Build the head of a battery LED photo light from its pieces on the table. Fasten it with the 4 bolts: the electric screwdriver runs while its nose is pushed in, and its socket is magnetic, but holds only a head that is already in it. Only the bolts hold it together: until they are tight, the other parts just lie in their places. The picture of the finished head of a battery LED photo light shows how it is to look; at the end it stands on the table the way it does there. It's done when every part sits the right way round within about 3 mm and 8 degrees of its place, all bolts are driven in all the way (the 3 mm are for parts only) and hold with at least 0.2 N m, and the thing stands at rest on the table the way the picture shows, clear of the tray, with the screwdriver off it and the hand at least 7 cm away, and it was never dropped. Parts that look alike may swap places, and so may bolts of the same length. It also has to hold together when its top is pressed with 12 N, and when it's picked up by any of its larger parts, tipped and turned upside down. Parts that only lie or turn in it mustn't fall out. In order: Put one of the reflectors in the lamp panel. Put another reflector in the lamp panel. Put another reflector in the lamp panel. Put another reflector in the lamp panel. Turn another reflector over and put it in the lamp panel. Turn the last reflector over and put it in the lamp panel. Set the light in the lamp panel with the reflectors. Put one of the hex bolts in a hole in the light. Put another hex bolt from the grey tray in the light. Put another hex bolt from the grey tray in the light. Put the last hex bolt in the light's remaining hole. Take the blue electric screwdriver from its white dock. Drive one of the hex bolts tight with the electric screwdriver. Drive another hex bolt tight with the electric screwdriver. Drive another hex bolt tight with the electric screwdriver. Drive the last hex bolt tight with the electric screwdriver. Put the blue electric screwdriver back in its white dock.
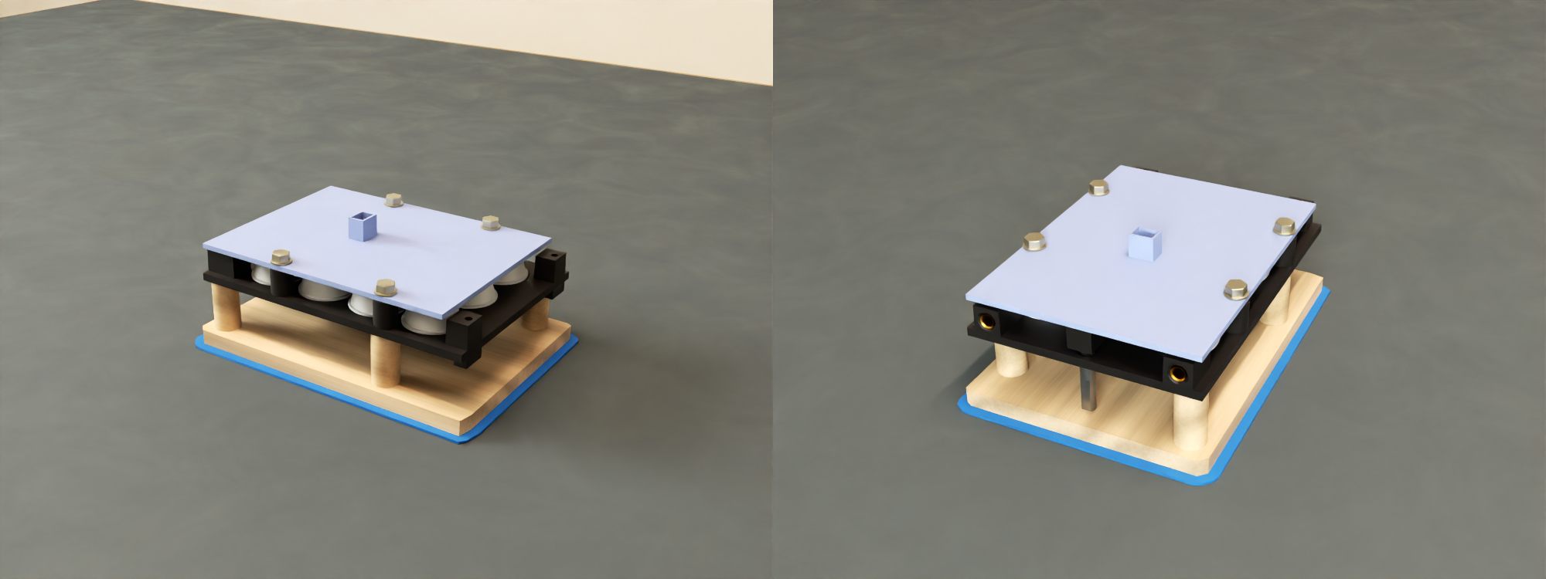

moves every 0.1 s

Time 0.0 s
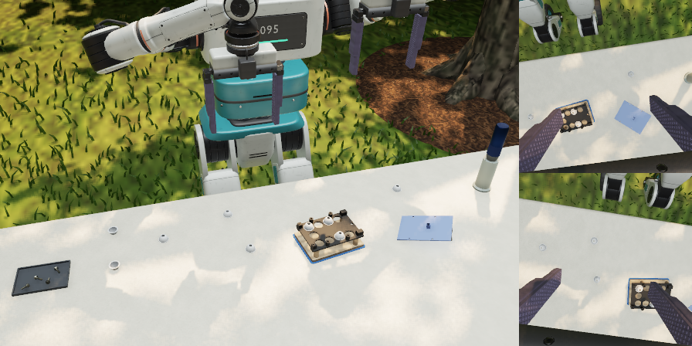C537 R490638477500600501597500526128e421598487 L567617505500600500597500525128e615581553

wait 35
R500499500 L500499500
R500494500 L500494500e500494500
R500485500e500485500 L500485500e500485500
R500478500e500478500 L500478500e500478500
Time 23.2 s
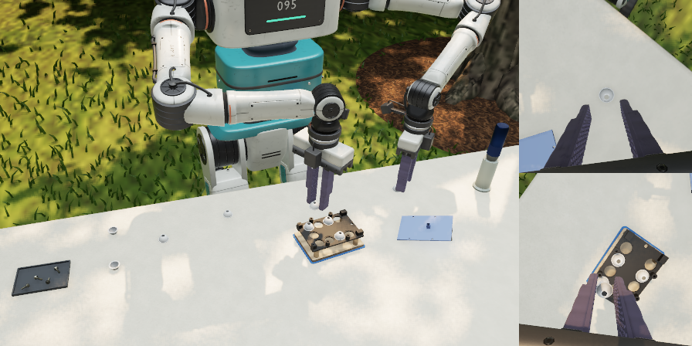C537 R532684466500600501574501433024e460615461 L594702506500600500551500586043e637600559

R537511511500506499500
R528514509499505499500
R517517505499503499500
R508516502
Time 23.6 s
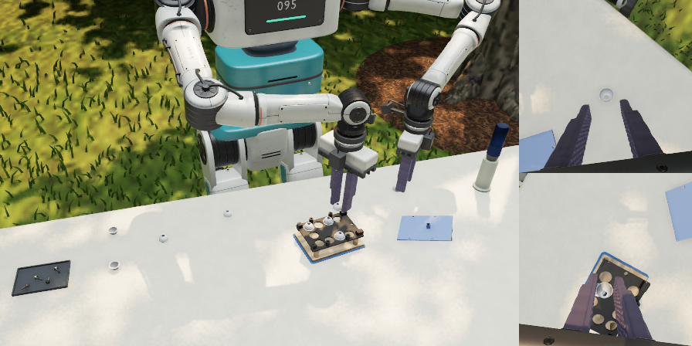C537 R547690470500600501568500426024e472618465 L595702506500600500551500586043e637600559

R503512500
R501507500
hold
R500501500500501500500
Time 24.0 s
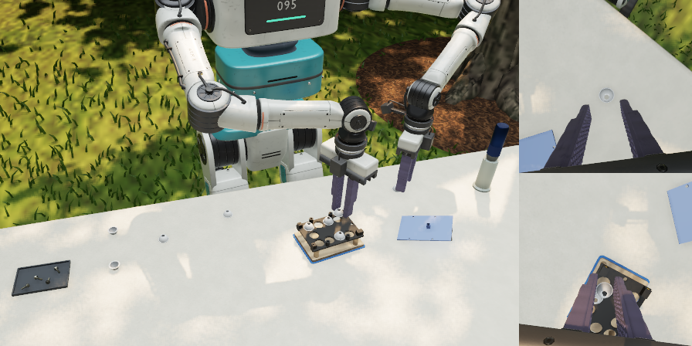C537 R548694470501600501568500426024e473620466 L594702506500600500551500586043e637600559

hold
R500500500500500500500
hold
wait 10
R500501501
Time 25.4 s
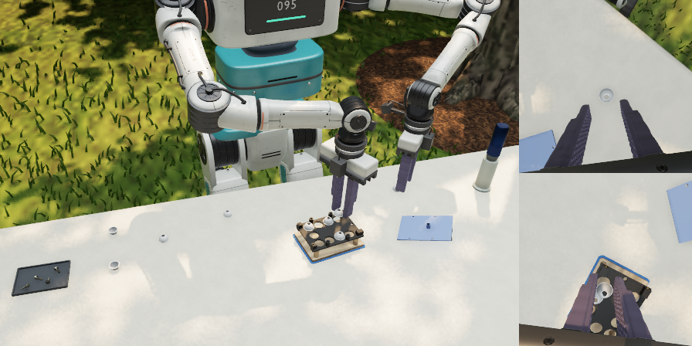C537 R548694470501600501567500426024e473620466 L594702506500600500551500586043e637600559

R500502502
R501503502
R501504502
R500505501
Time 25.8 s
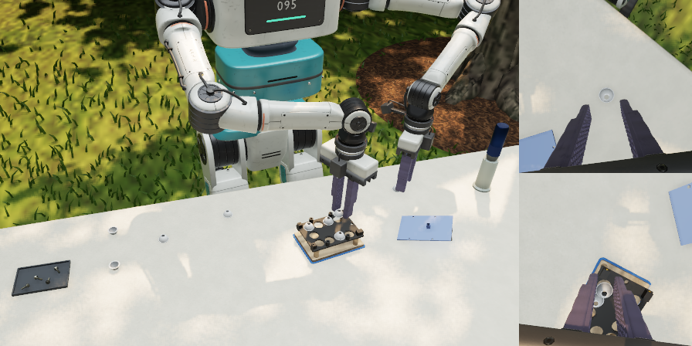C537 R548696471501600501567500426024e473620466 L594702506500600500551500586043e637600559

R500506500
R500506500
R500505500
R499504500
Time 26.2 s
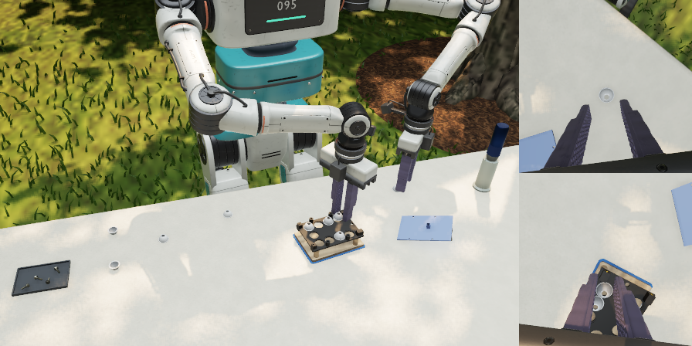C537 R548698471501600501567500426024e473621467 L594702506500600500551500586043e637600559

R499504500
R500503500
hold
R501501500
R500501500
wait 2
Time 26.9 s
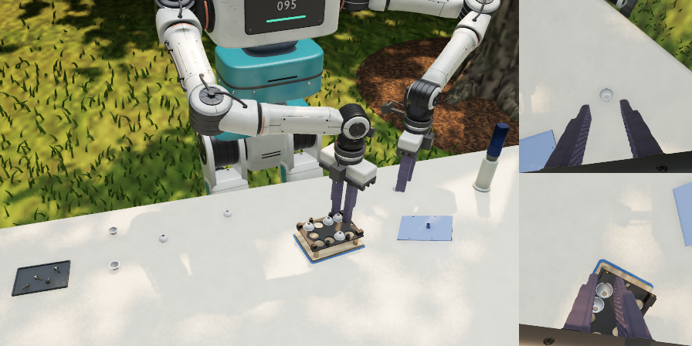C537 R548699471501600500567500426024e473622467 L594702506500600500551500586043e637600559

Re502492498
hold
hold
hold
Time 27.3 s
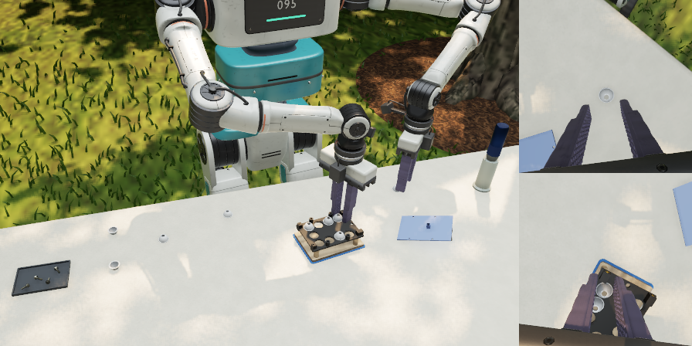C537 R548699471501600500567500426024e474620466 L594702506500600500551500586043e637600558

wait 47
R500501500500500500503
hold
hold
R500499500
R500496500
R499490500
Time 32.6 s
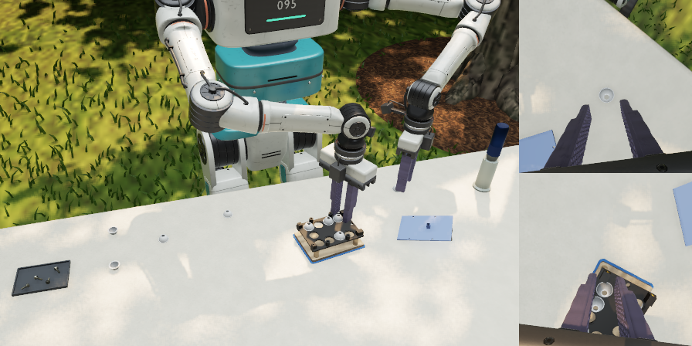C537 R548698471500600500567500426027e474619466 L594702506500600500551500586043e637600558

R497485501500499500517
R488485502500498500500
R478488505501497500500
R467493507501496501500
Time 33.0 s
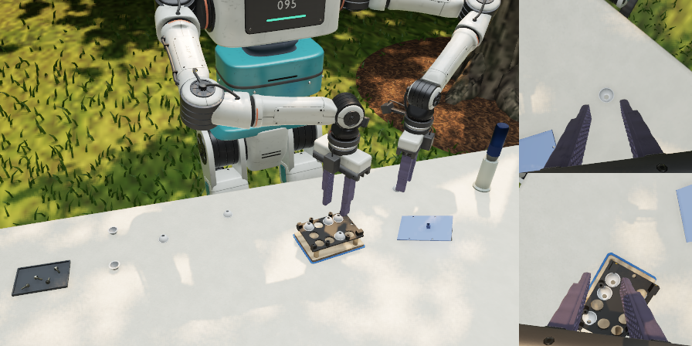C537 R543692472501600501569500428044e468617464 L595702506500600500551500586043e637600558

R458497508500495501500
R453500509500494500500
R452501509500494500500
R451502510501494501500
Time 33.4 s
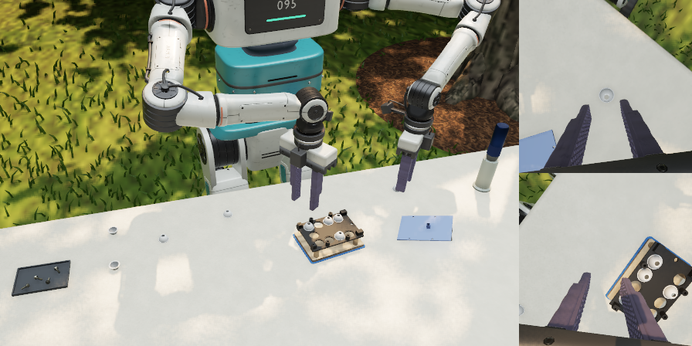C537 R526692475501600500574499433044e449616461 L594702506500600500551500586043e637600559

R450502510501493501500
R450502510501493501500
R450502510501494501500
R450503510500494501500
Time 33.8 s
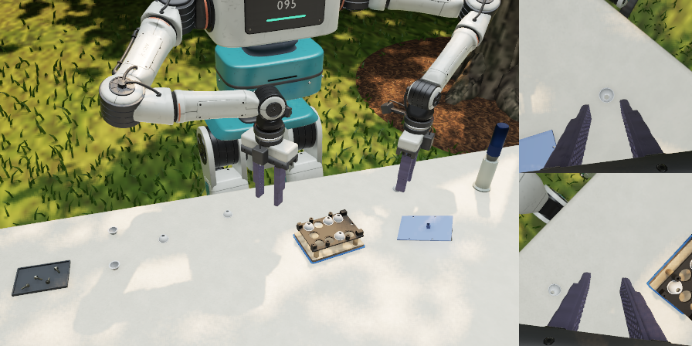C537 R501692480501600501581500442044e428614463 L594702506500600500551500586043e637600559

R451503510500494501500
R457506509501494501500
R465510507501495501500
R476515505
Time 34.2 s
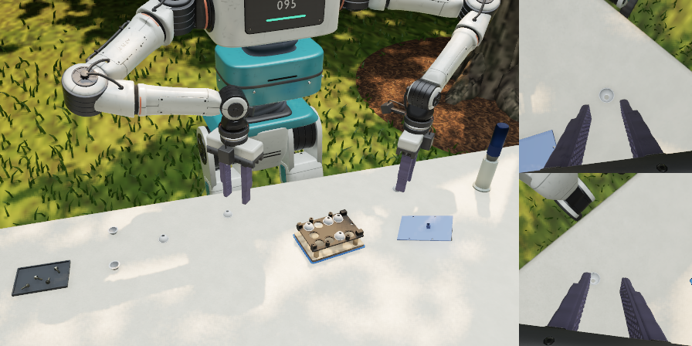C537 R482695484500600501586500449044e410612471 L594702506500600500551500586043e637600559

R487518503500499501500
R495515501
R499511500
R500506499500500500500
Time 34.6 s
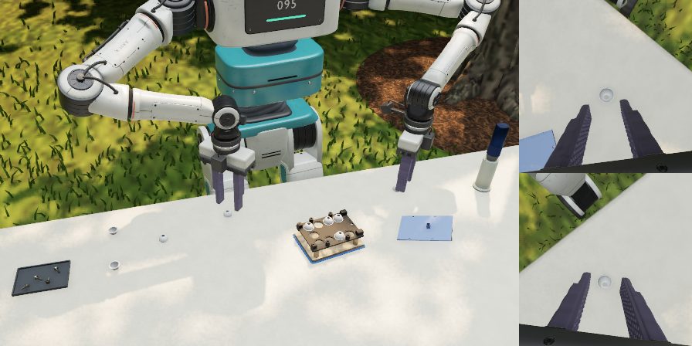C537 R479701485500600501586501450044e408614473 L594702506500600500551500586043e637600558

hold
R500500500
hold
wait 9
L500500500500499500487
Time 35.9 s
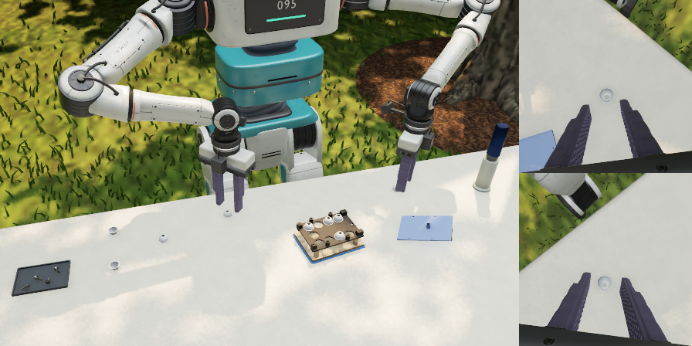C537 R479702485500600501586501450044e408614473 L594702506500600500551500586043e637600558

L500501500
L500503501
L500504501
L500505501
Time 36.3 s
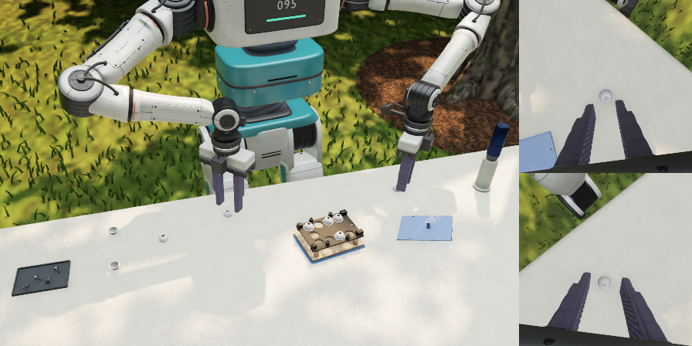C537 R479702485500600501586501450044e408614473 L595703507500600500550500587030e637601558

L499505501
L499505501
L500505501
L500505501499500500500
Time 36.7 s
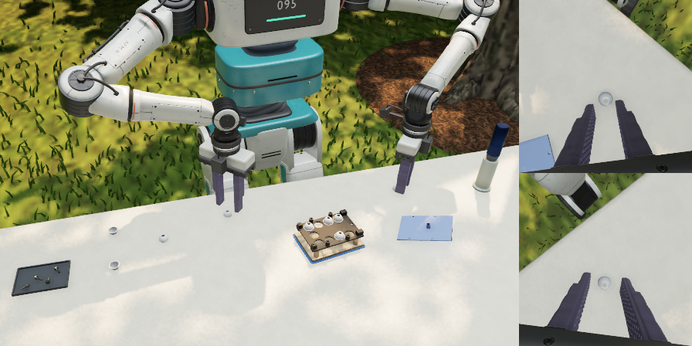C537 R479702485500600501586501450044e408614473 L594705507500600500550500587030e636602558

L500505502
L500504502
L500504500
L500504500
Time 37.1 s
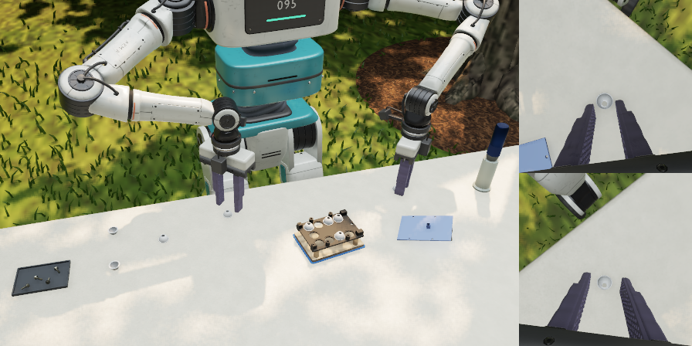C537 R479702485500600501586501450044e408614473 L594707507500600499550501587030e636603558

L500503500
L500503500
hold
L500502501
hold
L500500500
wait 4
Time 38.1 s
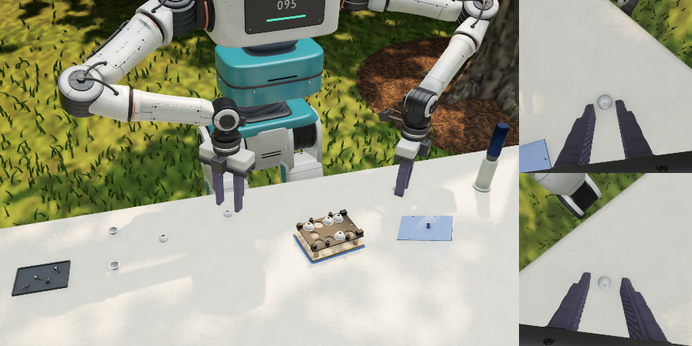C537 R479702485500600501586501450044e408614473 L594708507500600499550501587030e636603558

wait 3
L500499500
L500498500500500500497
hold
hold
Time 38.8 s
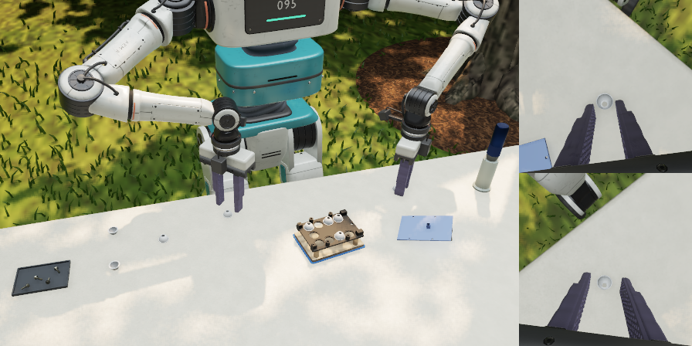C537 R479702485500600501586501450044e408614473 L594707507500600499550501587030e636603558

hold
L500500500500500500497
hold
L500500500500500500497
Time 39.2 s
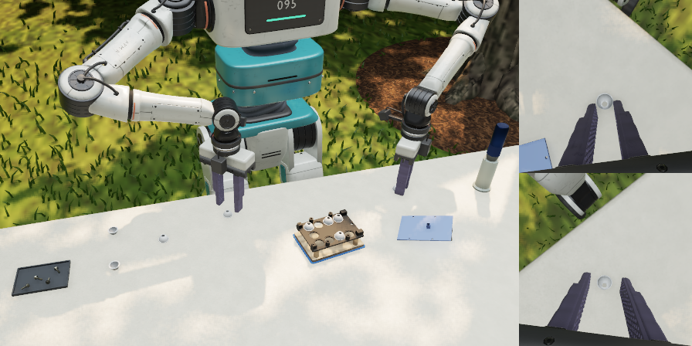C537 R479702485500600501586501450044e408614473 L594707507500600499550501587025e636603558

hold
L500500500500500500497
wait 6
Le500520513
hold
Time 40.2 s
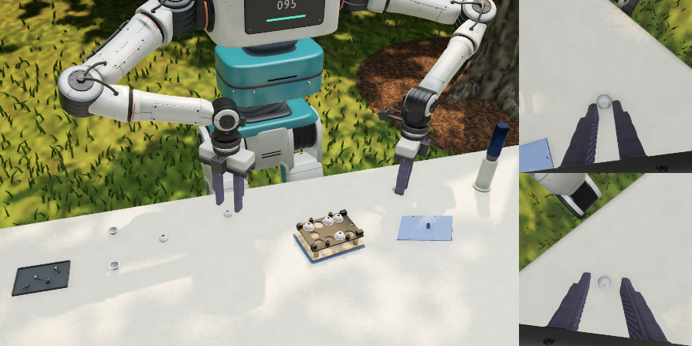C537 R479702484500600501586501450044e408614473 L594707507500600499550501587021e636606560

hold
hold
L500499499
L500496500
L499492499
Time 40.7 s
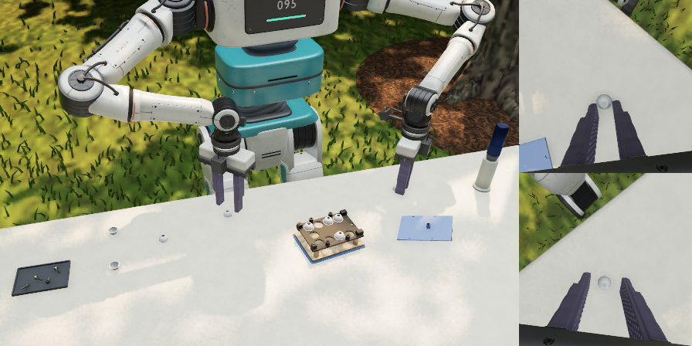C537 R479702485500600501586501450044e408614473 L594706507500600499550501587021e636608562

L496487496500499500500
L492484491500497500500
L485483482500494500500
L479484473500492500500
